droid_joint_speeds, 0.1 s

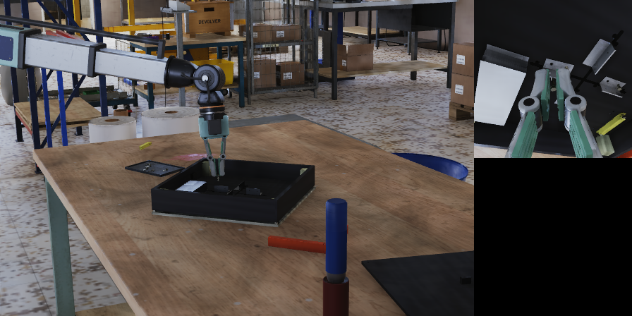R joints 35 81 167 167 -10 -76 74, 690 -494 70, -1 -18 -98, 96 -29 5, 6. Torso joints 685. Base. Camera 25 -2271 583, 36 90 -25, 92 -38 -2

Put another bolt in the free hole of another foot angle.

[0.00, -0.05, 0.002, 0.002, 0.00, 0.05, 0.01, 1.00, 0.000, 0.000, 0.000, 0.00]
